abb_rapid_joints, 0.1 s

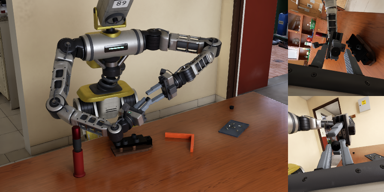R joints 48 25 -66 72 -14 77 -104, 399 24 198, -40 85 34, 90 43 0, 21. L joints 78 62 -94 120 -37 26 -155, 386 49 209, 10 -94 -33, -15 32 -94, 42. Torso joints 372. Base. Camera 1903 -668 916, -84 38 -39, 41 91 0
T_ROB_R: MoveAbsJ [47.5,24.7,-66.3,72.0,-14.1,77.4,-104.2], vmax, fine, tool0;
T_ROB_R: g_MoveTo 21.0;
T_ROB_L: MoveAbsJ [78.1,62.4,-93.9,120.0,-36.8,26.1,-155.1], vmax, fine, tool0;
T_ROB_L: g_MoveTo 42.3;
Set_torso [371.7];
Set_base [0.0,0.0,0.0];

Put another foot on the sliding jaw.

T_ROB_R: MoveAbsJ [47.5,25.1,-66.1,70.9,-14.1,78.8,-104.4], vmax, fine, tool0;
T_ROB_R: g_MoveTo 17.0;
T_ROB_L: MoveAbsJ [76.7,67.2,-91.9,121.8,-35.3,29.2,-157.2], vmax, fine, tool0;
